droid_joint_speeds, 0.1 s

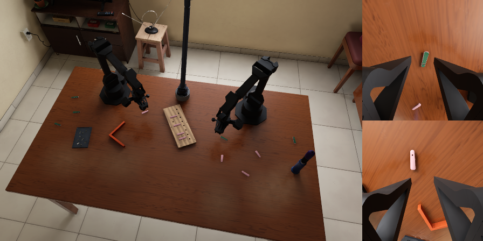R joints 58 -7 123 0 64 106, 215 -222 95, 0 0 -100, 74 68 0, 34. L joints 39 -5 122 0 63 -65, 295 279 92, 0 0 -100, -97 25 0, 34. Camera 1114 200 1395, -54 -10 -83, -18 98 -1

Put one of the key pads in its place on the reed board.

[0.02, -0.11, 0.28, 0.00, -0.19, 0.23, 0.48, -0.08, -0.06, 0.26, 0.02, -0.23, -0.60, 0.48]
